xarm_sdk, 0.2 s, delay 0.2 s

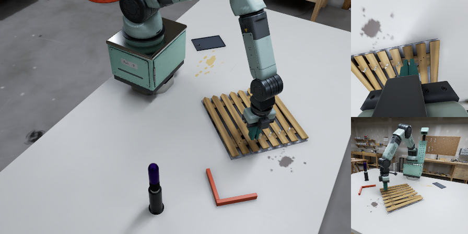R 511 -116 62, -1 0 -100, -67 -74 0, 5. Camera 680 -920 958, -36 59 -72, 85 52 0
arm.set_servo_cartesian([511.2, -115.6, 62.2, 179.8, 0.6, -42.3])
arm.set_gripper_position(43)

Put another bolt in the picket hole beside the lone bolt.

arm.set_servo_cartesian([511.1, -122.1, 55.7, 179.8, 0.5, -42.1])
arm.set_gripper_position(50)
